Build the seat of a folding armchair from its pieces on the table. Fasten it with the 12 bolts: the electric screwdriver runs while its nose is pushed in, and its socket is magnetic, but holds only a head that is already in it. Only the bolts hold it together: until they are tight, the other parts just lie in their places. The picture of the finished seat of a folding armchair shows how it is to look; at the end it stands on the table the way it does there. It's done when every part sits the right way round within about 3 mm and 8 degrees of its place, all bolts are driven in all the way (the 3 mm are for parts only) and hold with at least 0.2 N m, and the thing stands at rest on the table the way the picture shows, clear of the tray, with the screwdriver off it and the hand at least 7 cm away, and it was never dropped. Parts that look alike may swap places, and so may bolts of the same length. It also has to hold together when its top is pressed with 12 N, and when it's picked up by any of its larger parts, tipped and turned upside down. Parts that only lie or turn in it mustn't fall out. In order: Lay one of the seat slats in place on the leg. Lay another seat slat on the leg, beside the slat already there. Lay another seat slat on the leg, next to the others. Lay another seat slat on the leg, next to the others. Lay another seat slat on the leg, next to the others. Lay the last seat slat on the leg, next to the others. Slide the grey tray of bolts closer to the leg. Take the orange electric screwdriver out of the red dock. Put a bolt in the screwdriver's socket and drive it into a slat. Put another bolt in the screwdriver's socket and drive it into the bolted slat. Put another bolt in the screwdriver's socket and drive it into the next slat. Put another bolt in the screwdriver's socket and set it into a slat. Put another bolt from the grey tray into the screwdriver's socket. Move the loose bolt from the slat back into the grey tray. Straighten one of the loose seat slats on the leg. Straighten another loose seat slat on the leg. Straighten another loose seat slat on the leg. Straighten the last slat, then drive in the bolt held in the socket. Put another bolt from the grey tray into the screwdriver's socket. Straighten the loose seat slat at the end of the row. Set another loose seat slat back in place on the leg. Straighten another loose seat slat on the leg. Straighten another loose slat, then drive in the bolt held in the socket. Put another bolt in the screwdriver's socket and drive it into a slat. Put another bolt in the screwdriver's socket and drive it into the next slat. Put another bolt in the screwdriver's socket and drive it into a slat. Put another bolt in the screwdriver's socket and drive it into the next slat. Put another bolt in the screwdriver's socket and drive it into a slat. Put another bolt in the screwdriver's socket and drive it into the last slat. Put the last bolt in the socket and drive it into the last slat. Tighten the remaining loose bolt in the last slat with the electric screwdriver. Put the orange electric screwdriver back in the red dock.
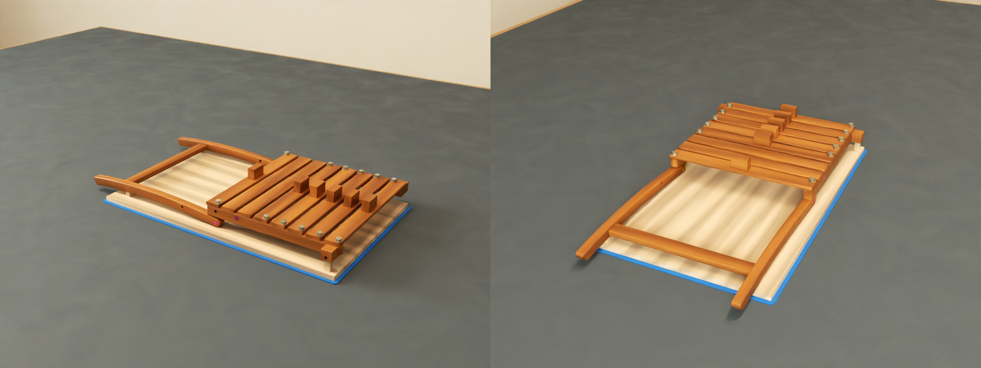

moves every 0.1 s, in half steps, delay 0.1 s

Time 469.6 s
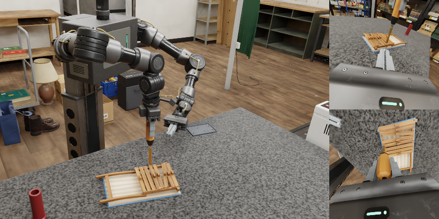C527 R493656517500600500530500404031e445561490 L514680554466516407406500534002e550629666

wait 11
R500500500
R500496500
R500496498
hold
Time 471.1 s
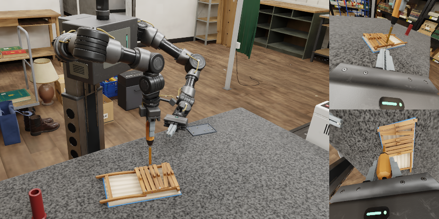C527 R493656517500600500530500404031e445561490 L514680554466516407406500534002e550629666

R500498498
hold
R502498500
R502496502
R502496504
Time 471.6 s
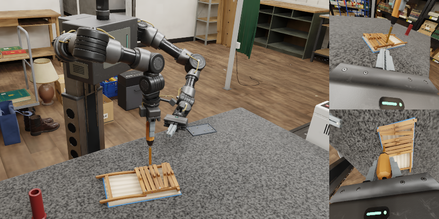C527 R494656517500600500529500404031e445561490 L514680554466516407406500534002e550629666

R500498504
hold
R496500502
R496498500
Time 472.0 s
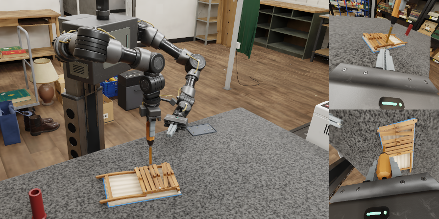C527 R494656517500600500530500404031e446561490 L514680554466516407406500534002e550629666

R498498498
hold
R502500498
R504500502
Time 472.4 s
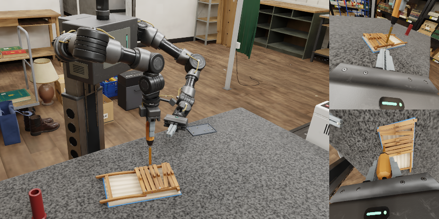C527 R493656517500600500530500404031e445561490 L514680554466516407406500534002e550629666

R502498504
R500498504
R496498502
hold
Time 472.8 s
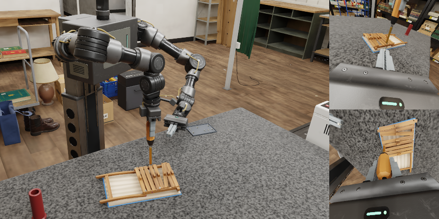C527 R494656517500600500530500404031e446561490 L514680554466516407406500534002e550629666

R496500498
R498500496
R500500496
R502500500
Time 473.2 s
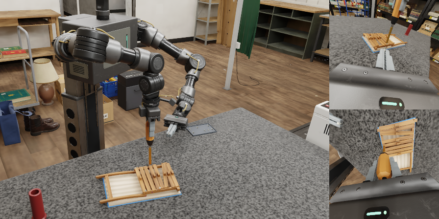C527 R493656517500600500530500404031e445561490 L514680554466516407406500534002e550629666

R504500502e507494507
R504500504
R502500504
R498500504
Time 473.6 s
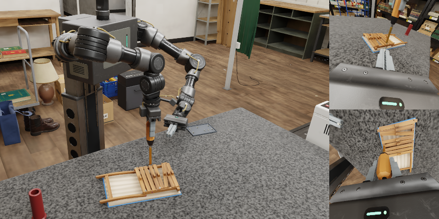C527 R494656517500600500530500404031e446561490 L514680554466516407406500534002e550629666

R496500500
hold
R500500498
hold
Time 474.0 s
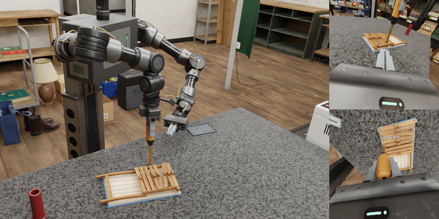C527 R494656517500600500530500404031e446561490 L514680554466516407406500534002e550629666

hold
hold
hold
hold
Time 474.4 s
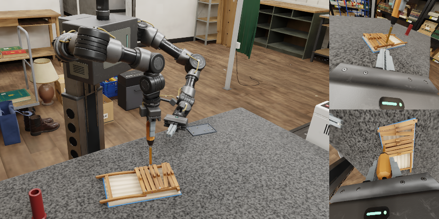C527 R494656517500600500530500404031e446561490 L514680554466516407406500534002e550629666

hold
hold
hold
hold
hold
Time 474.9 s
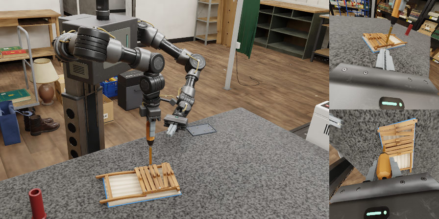C527 R494656517500600500530500404031e446561490 L514680554466516407406500534002e550629666

hold
hold
hold
hold
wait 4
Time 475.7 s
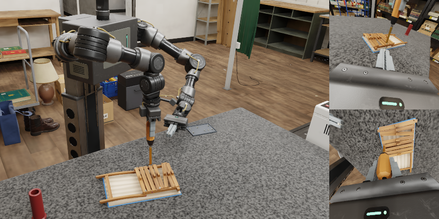C527 R494656517500600500530500404031e446561490 L514680554466516407406500534002e550629666

hold
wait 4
R500496498
R498494498
R498496498
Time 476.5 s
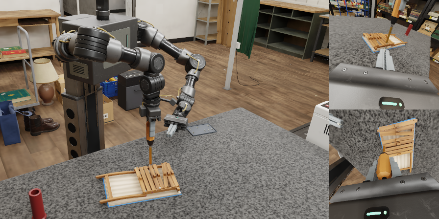C527 R494656517500600500530500404031e446560490 L514680554466516407406500534002e550629666

R498498498
hold
R502498498
hold
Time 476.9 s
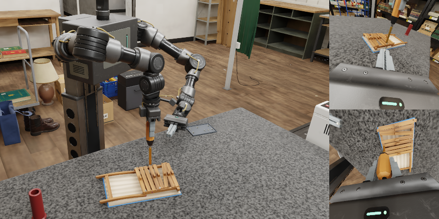C527 R494656516500600500529500404031e445561490 L514680554466516407406500534002e550629666

R502498502
hold
R498498504
R496500502
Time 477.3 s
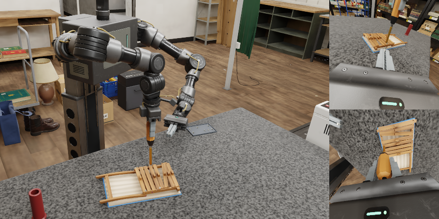C527 R494656517500600500530500404031e446561490 L514680554466516407406500534002e550629666

R496500500
hold
R498500498
R502498498
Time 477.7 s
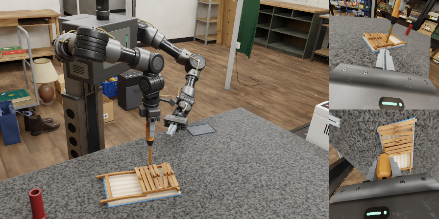C527 R493656517500600500530500404031e445561490 L514680554466516407406500534002e550629666

hold
R502500502
R500500504
R498500504
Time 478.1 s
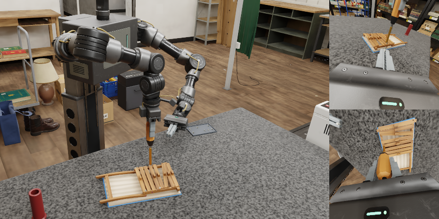C527 R494656517500600500530500404031e446561490 L514680554466516407406500534002e550629666

R496500502
hold
R500500498
R502500496
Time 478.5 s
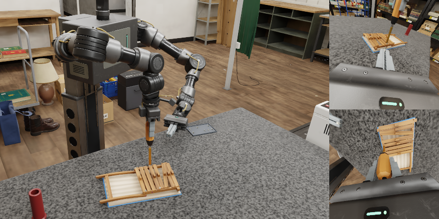C527 R493656517500600500530499404031e445561490 L514680554466516407406500534002e550629666

hold
R502500500
R504500502
hold
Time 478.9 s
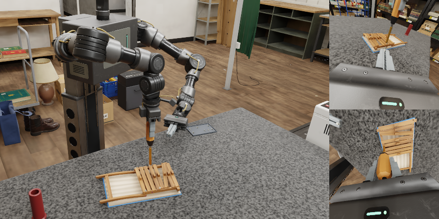C527 R494656517500600500530500404031e446561490 L514680554466516407406500534002e550629666

R500500504
R498500502
hold
hold
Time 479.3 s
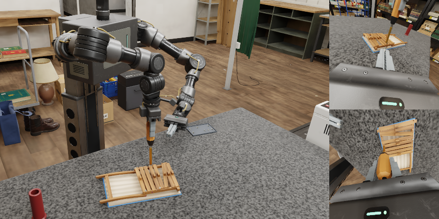C527 R494656517500600500530500404031e446561490 L514680554466516407406500534002e550629666

hold
R500500500
hold
hold
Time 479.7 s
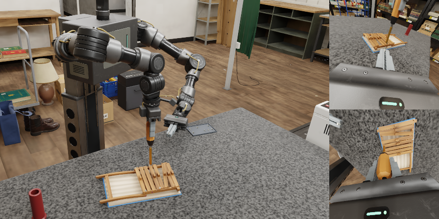C527 R494656517500600500530500404031e446561490 L514680554466516407406500534002e550629666

hold
hold
hold
hold
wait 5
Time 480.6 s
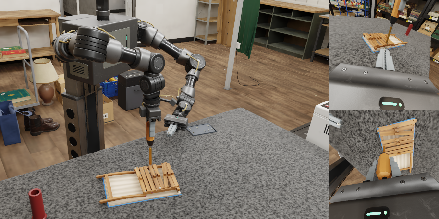C527 R494656517500600500530500404031e446561490 L514680554466516407406500534002e550629666

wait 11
R500500498
hold
R500500500
R498498502
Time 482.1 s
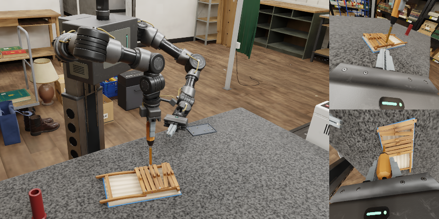C527 R494656517500600500530500404031e446561490 L514680554466516407406500534002e550629666

R498496500
R500494498
hold
R500494500
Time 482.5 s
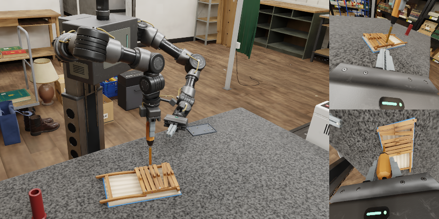C527 R494656516500600500530500404031e445561490 L514680554466516407406500534002e550629666

hold
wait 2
R498498502
hold
R498498502
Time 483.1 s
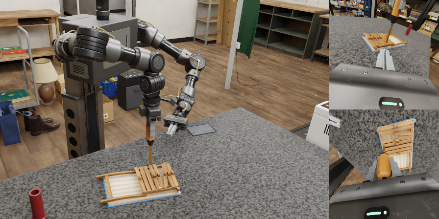C527 R494655516500600500530500404031e445560490 L514680554466516407406500534002e550629666

hold
R500498504
hold
hold
R498498502
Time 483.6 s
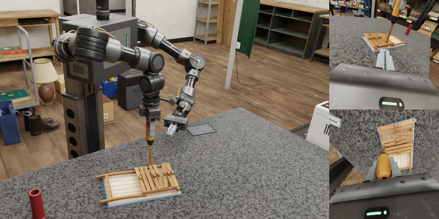C527 R494655517500600500530500404031e445560490 L514680554466516407406500534002e550629666

hold
hold
hold
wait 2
R502496496
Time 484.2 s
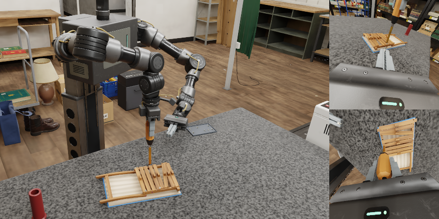C527 R493655517500600500530500404031e445560490 L514680554466516407406500534002e550629666

R507492493
R509490489
R509490489
R507492491
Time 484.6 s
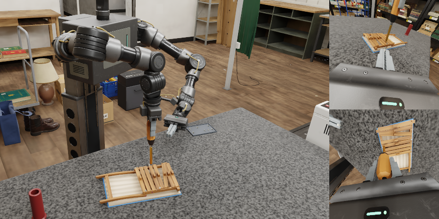C527 R495654515500600500530500404031e445560490 L514680554466516407406500534002e550629666

hold
hold
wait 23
R496500504
R491502509
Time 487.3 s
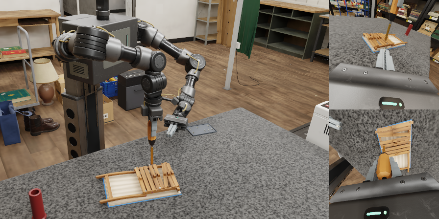C527 R495654514500600500530500404031e445560490 L514680554466516407406500534002e550629666

R489504511
R489506511
R491506509
R495506506
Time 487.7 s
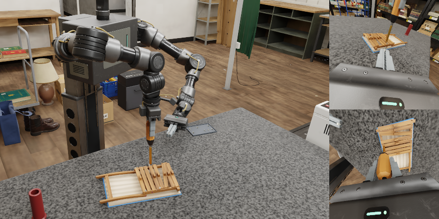C527 R493655516500600500529500404031e445561490 L514680554466516407406500534002e550629666

R500504502
hold
R502500500
hold
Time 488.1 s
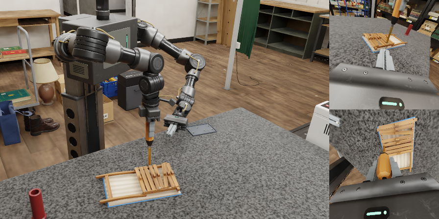C527 R493656517500600500530500404031e445561490 L514680554466516407406500534002e550629666

R502500502
R500500504
R498500502
hold
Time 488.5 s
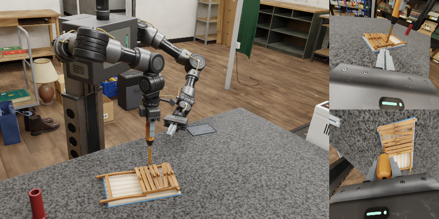C527 R493656517500600499530499404031e445561490 L514680554466516407406500534002e550629666

R498498498
R500498496
hold
R502498500
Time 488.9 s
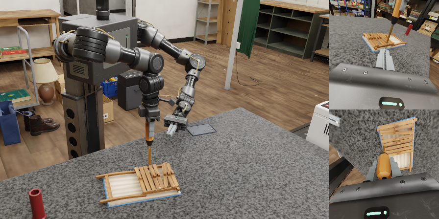C527 R493656516500600500530500404031e445561489 L514680554466516407406500534002e550629666

R502498502
R502498504
hold
R498498502
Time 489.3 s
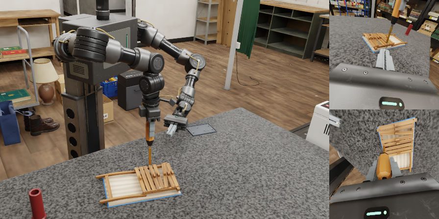C527 R493656517500600500530500404031e445561490 L514680554466516407406500534002e550629666

hold
R498500498
hold
R500500496
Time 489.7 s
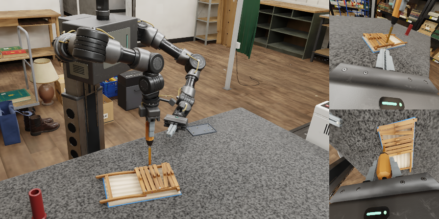C527 R493656517500600500530500404031e445561489 L514680554466516407406500534002e550629666

R502500498
R504500502
R501500506
R499500506
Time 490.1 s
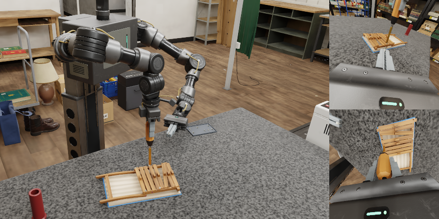C527 R494656517500600500530500404031e445561490 L514680554466516407406500534002e550629666

R496502504
R496502500
hold
R500502498
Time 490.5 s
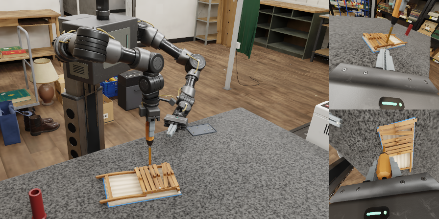C527 R493656517500600499530499404031e445561490 L514680554466516407406500534002e550629666

hold
hold
hold
hold
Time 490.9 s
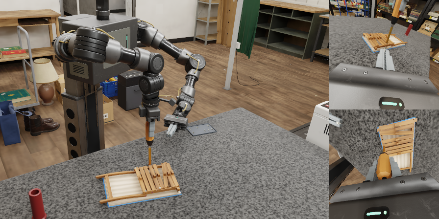C527 R493656517500600500530500404031e445561490 L514680554466516407406500534002e550629666

hold
hold
hold
hold
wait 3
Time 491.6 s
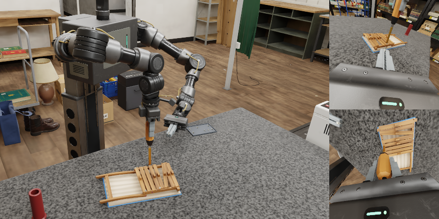C527 R493656517500600500530500404031e445561490 L514680554466516407406500534002e550629666

hold
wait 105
R500500498
R500496498
R500494498
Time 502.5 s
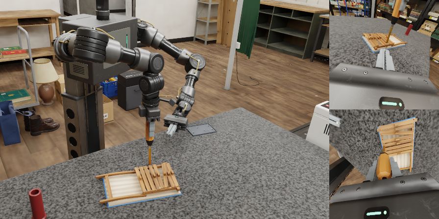C527 R493656517500600500529500404031e445561490 L514680554466516407406500534002e550629666

R500490500
R500486498
R503484492e498486504
R505486488
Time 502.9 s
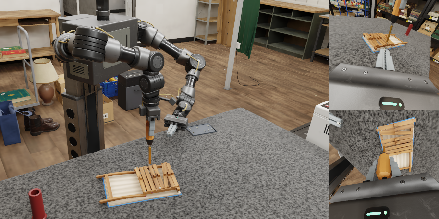C527 R493654516500600500530500404031e445560490 L514680554466516407406500534002e550629666

R509486487
R507488489
hold
R500498500
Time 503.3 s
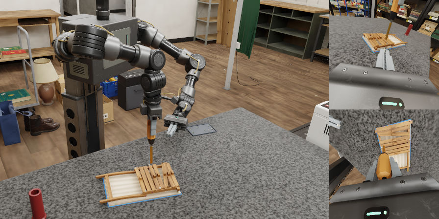C527 R495652514500600500530500404031e444558490 L514680554466516407406500534002e550629666

hold
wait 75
R500492502
R503482508
R508464517
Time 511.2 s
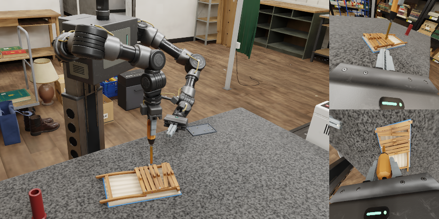C527 R495652514500600500529500404031e444558490 L514680554466516407406500534002e550629666

R517442528
R524426541
R528420557
R533430574e535450548
